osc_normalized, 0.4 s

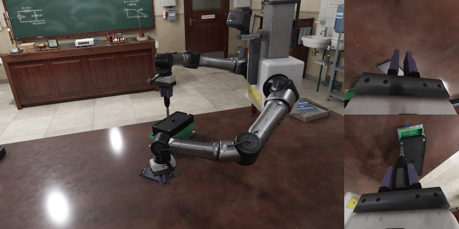R 571 58 328, 0 0 -100, 80 -61 0, 29. L 613 447 88, 0 2 -100, 96 28 1, 14. Base. Camera 592 1327 779, -3 -91 -41, -100 6 -6

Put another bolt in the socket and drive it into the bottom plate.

[0.000, 0.000, 0.000, 0.000, 0.000, 0.000, 0.99, 0.000, 0.000, 0.000, 0.000, 0.000, 0.000, 0.69, 0.000, 0.000, -0.022]
